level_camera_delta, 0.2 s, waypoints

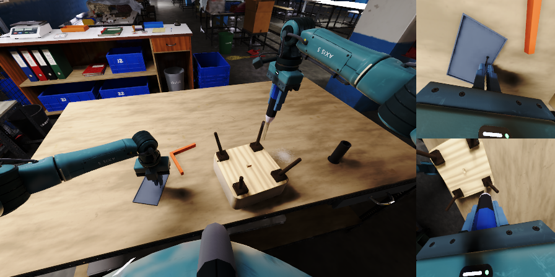R 223 309 501, -1 100 0, -20 0 98, 31. L -189 572 369, 0 100 0, 100 0 9, 6. Base. Head 2 43. Camera 612, 0 68 73, 100 0 0

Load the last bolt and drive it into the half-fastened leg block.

R501491500500500500469 L500500500500500500502 B500500500 E501500
